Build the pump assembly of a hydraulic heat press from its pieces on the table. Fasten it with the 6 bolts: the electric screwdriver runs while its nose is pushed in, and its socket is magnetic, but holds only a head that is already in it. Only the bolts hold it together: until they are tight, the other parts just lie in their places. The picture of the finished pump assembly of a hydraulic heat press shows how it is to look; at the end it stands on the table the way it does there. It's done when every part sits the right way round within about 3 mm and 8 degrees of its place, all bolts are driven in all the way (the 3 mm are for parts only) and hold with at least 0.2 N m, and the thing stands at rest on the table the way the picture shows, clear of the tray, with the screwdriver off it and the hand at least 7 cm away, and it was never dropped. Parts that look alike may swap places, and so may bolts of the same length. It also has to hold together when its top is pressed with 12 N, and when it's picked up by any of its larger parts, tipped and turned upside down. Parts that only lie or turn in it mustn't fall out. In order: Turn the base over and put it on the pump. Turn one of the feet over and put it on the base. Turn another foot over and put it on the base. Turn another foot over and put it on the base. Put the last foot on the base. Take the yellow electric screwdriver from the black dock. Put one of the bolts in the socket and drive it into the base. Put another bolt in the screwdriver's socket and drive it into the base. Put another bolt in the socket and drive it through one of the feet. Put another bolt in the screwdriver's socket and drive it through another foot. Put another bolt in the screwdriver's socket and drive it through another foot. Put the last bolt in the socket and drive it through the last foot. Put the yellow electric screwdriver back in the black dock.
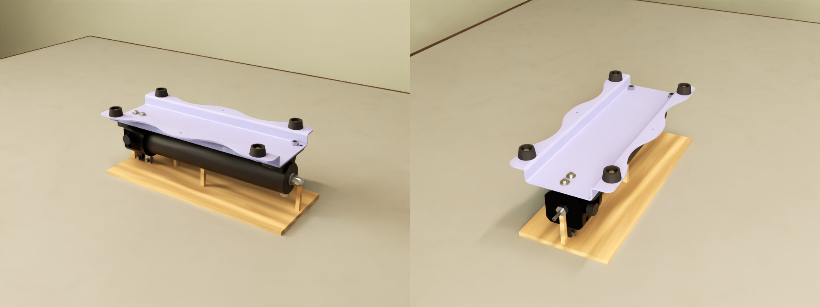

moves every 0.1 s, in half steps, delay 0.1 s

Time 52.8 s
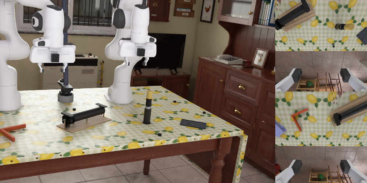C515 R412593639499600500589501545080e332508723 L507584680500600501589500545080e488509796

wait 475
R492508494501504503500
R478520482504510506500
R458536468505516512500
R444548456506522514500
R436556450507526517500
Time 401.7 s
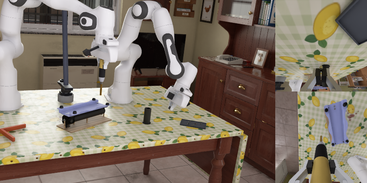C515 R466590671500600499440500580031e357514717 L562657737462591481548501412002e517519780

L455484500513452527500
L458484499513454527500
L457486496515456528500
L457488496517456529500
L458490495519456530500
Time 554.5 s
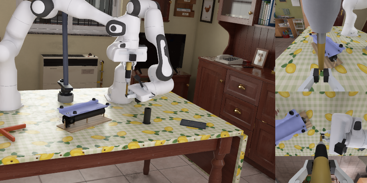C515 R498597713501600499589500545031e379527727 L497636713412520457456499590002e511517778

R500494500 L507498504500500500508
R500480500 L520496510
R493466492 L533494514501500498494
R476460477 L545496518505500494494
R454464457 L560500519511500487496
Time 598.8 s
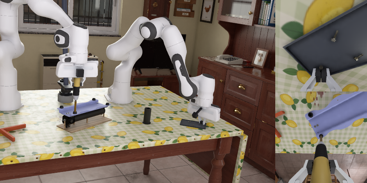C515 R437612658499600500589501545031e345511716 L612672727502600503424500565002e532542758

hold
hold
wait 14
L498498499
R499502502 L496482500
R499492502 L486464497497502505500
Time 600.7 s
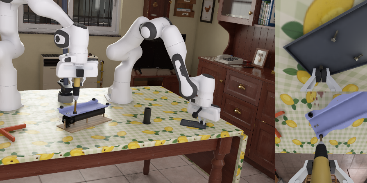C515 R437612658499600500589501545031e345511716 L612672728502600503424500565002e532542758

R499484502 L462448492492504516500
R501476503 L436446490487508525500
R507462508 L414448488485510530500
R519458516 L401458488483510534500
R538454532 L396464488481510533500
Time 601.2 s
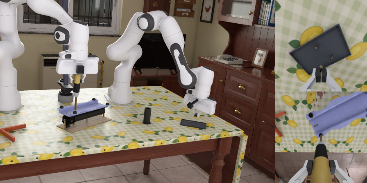C515 R438607659499600500589501545031e343510717 L599660726487599495428494569002e527531766

R555448547 L395468490480510535500
R563450558 L394474489480510535500
R567458563 L390478488480510535500
R571464564 L387478484479508534500
R574464566 L389478485477508533500
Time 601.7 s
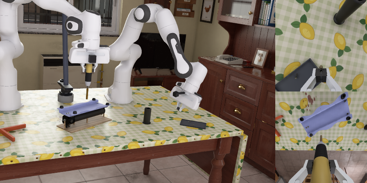C515 R451595671499600500589501545031e346511719 L571652723458589481437487577002e521522776

R575468564 L389478485478508531500
R577472565 L391476486478508531500
R576476567 L394476483477508533500
R574480566e550520516 L394478483475508532500
R572484567501500498500 L394478483475508532500
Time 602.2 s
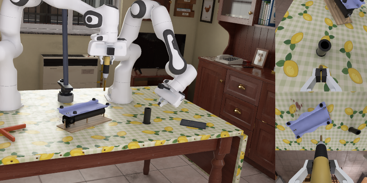C515 R471587689499600500589501545031e357514721 L542646719435569469447487584002e516518780

R572490567 L394476485476506530500
R572496565 L394476489476504530500
R571506564 L394476492474504530500
R564518556 L397476491474504530500
R553528546 L404476490477504529500
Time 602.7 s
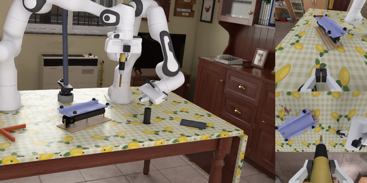C515 R490586706499600500590501544031e372522725 L514640715418541460454494588002e513516781

R532534525 L424480491482502522500
R512530508 L450486493486502515500
R502516501 L475494496
R500504500 L494498499498500504500
L500500500
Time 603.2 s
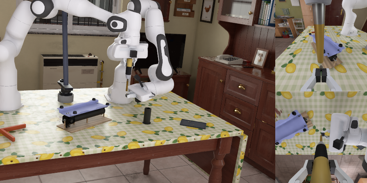C515 R498593713499600500589501545031e379527726 L497636713412521457456500590002e512517779

hold
hold
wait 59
R500502500
R499508502
R499512502
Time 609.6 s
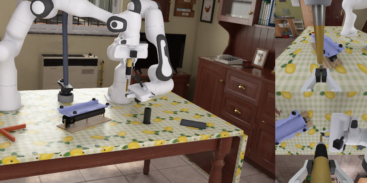C515 R498593713500600500589500545031e379527726 L497636713412520457456500590002e512517778

R501512503
R502508501 L500498500
hold
hold
hold
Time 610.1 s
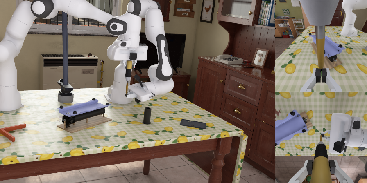C515 R498596713500600500589500545031e379527726 L497635713412520457456500590002e512517779

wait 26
R502500501
R502504501
R500510500
R500514500
R500516500
hold
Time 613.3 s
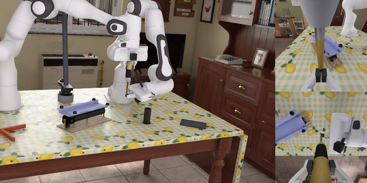C515 R498597713500600500589500545031e379528726 L497636713412521457456499590002e512517778

R499512502
hold
hold
hold
R500506500
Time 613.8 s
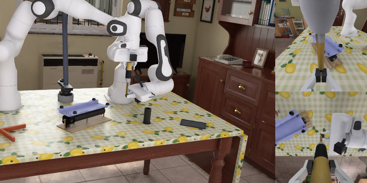C515 R498598713499600500589501545031e380528726 L497636713412521457456500590002e512517778

R500502500
R500500500
R500504500
R500508500
R500504500
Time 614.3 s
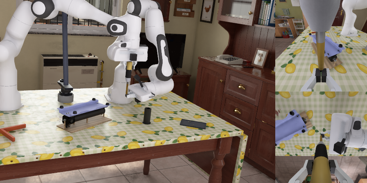C515 R498597713499600500589501545031e380528726 L497636713412520457456499590002e512517778

R500498500
hold
hold
hold
hold
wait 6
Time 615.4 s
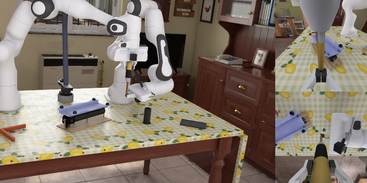C515 R498597713499600500589501545031e379528726 L497636713412520457456500590002e512517779

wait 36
L500500500500500500514
L500500500500500500508
hold
hold
hold
R500498500
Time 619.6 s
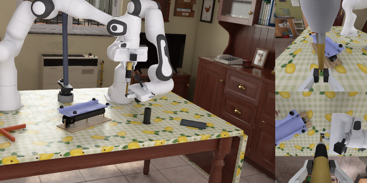C515 R498598713499600500589501545031e379528726 L497636713412520457456500590009e512517779

R500496500 L504500502
R500486500 L514496507
R496476500 L527492513498500499500
R485470495 L533492514492502494500
R469476487 L534496512486506484500
R445490477 L537500512475510474500
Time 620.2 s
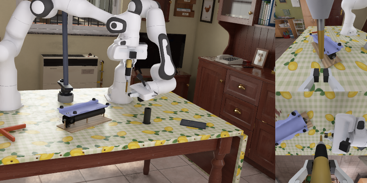C515 R496593713500600500589500545031e376525726 L503634716412522457457504590009e512516781

R428508471 L543504512468512466500
R421522470 L547504512463516462500
R425532471499500502500 L548504511464518460500
R440538477 L547506510464520460500
R457542483 L547508510466522461500
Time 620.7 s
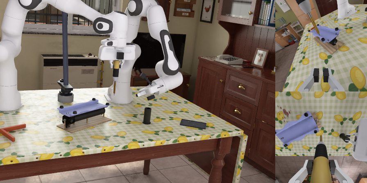C515 R479597706500600500589500545031e363517724 L513635719416535459474540588009e511515784

R478538491 L547508508466524461500
R493528496 L547510508466524461500
R500514500 L547510508468526462500
L547510508470528462500
L547512508470530462500
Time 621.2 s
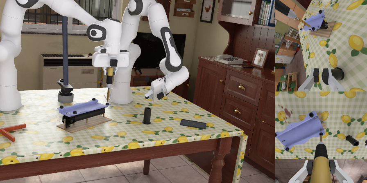C515 R473606704499600500589501545031e361516724 L526637721423552463513570571009e511514786

L549512509470532465500
L548512506472532466500
L548512506473534464500
L548512506473536464500
L547512508475536465500
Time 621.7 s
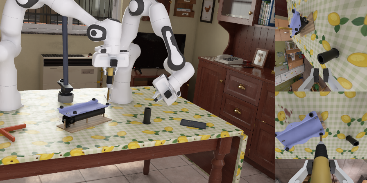C515 R473606704499600499589501545031e361516724 L539641724432567469555574539009e512515786

L547512508476538468500
L547512508478540469500
L546514507479542467500
L544514506480542468500
L547514505481542470500
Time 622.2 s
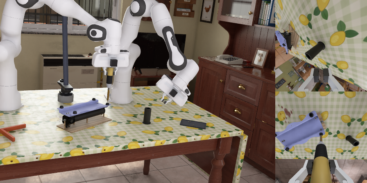C515 R473606704499600500589501545031e361516724 L553644726446580475584554492009e515516785

L548514506481544470500
L546516507484546470500
L547516505486546470500
L547516505487548471500
L546518507488548474500
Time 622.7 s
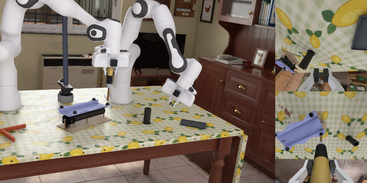C515 R473606704499600500589501545031e361516724 L564648727458589481583529453009e517518783

L545518504490548475500
L545518504493548474500
L545520504495550475500
L544522506494552477500
L542526505496552478500
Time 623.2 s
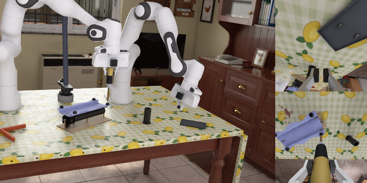C515 R473606704499600499589501545031e361516724 L577653729473596489556507417009e522521780

L543526504498552477500
L540530504500552478500
L539530506501552480500
L533532505502548483500
L527532504504540484500
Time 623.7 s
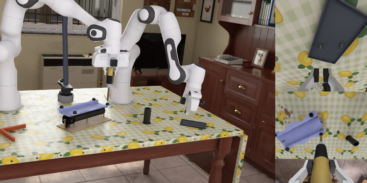C515 R473606704499600499589501545031e361516724 L588660730488599497509498400009e528525777

L514534503503524490500
L504532502502510496500
L499520502
hold
hold
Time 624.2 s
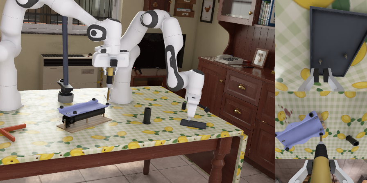C515 R473606704499600500589501545031e361516724 L592668731495600501488500401009e532530774

hold
hold
hold
hold
hold
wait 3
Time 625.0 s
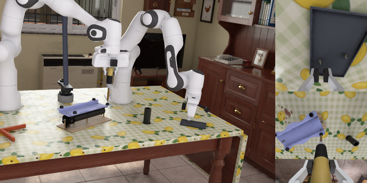C515 R473606704499600500589501545031e361516724 L592668731495600500489500401009e532530774

hold
hold
hold
hold
hold
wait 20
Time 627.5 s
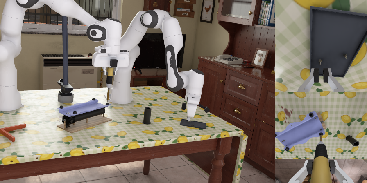C515 R473606704499600500589501545031e361516724 L592668731495600500489500401009e532530774

hold
hold
hold
hold
hold
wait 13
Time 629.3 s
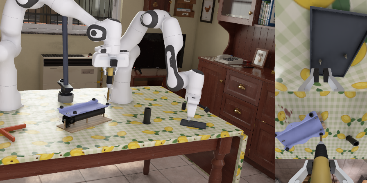C515 R473606704499600500589501545031e361516724 L592668731495600500489500401009e532530774

hold
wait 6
R498504499
R498514499
R500516500
R502510501
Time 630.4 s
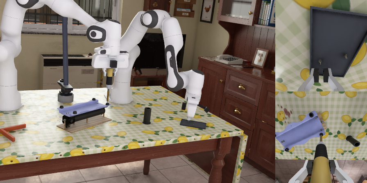C515 R473608704499600500589501545031e361516724 L592668731495600500489500401009e532530774

R500504500
R500502500
hold
hold
hold
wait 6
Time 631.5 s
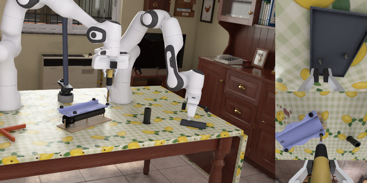C515 R473608704499600500589501545031e362516724 L592668731495600500489500401009e532530774

hold
hold
hold
hold
hold
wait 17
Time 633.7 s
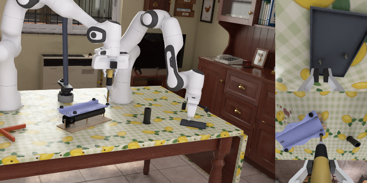C515 R473608704499600500589501545031e362516724 L592668731495600500489500401009e532530774

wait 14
R500500500
R501498498
hold
hold
R502500501
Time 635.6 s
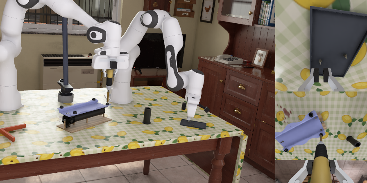C515 R473608704499600500589501545031e362516724 L592668731495600500489500401009e532530774

R502504501
hold
hold
hold
hold
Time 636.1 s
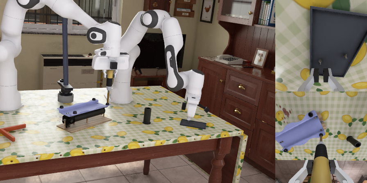C515 R474609704499600500589501545031e362516724 L592668731495600500489500401009e532530774

hold
hold
hold
hold
hold
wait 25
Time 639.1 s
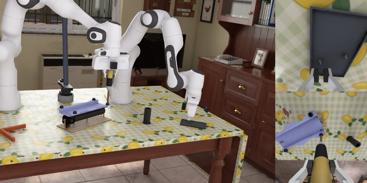C515 R474609704499600500589501545031e362516724 L592668731495600500489500401009e532530774

hold
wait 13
R498500499
R497502501
R497504501
hold
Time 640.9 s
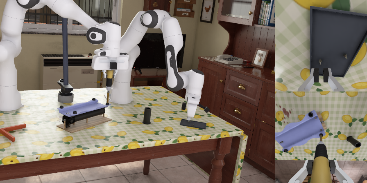C515 R473610704499600500589501545031e362516724 L592668731495600500489500401009e532530774

R500502500
hold
hold
hold
hold
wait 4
